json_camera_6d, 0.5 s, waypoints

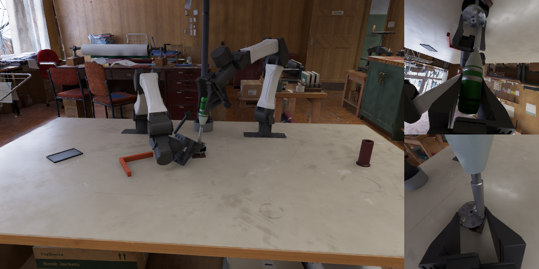R -22 37 1126, 66 32 67, 62 27 -74, 56. L 5 -92 1073, -65 71 -27, 62 29 -73, 36. Camera 476, 0 -94 -35
{"right": {"position": [-0.022, 0.037, 1.126], "rotation": [0.424, -0.906, 0.020, 0.617, 0.272, -0.738], "gripper": 0.056}, "left": {"position": [0.005, -0.092, 1.073], "rotation": [0.444, 0.641, 0.626, 0.615, 0.290, -0.733], "gripper": 0.036}}

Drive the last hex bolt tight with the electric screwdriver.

{"right": {"position": [-0.022, 0.036, 1.126], "rotation": [0.424, -0.906, 0.019, 0.617, 0.273, -0.738], "gripper": 0.046}, "left": {"position": [-0.006, -0.090, 1.065], "rotation": [0.499, 0.585, 0.640, 0.611, 0.286, -0.738], "gripper": 0.026}}
